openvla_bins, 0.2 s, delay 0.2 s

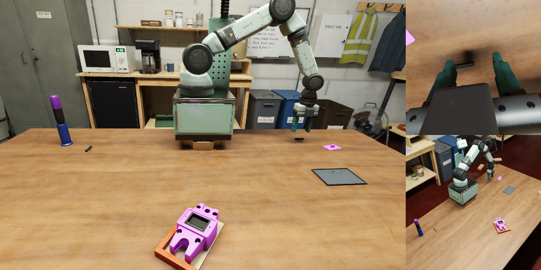R 471 -29 961, -3 91 41, -100 -1 -4, 58. Camera 1187, 3 -91 -41

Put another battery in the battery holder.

129 128 129 128 128 128 156
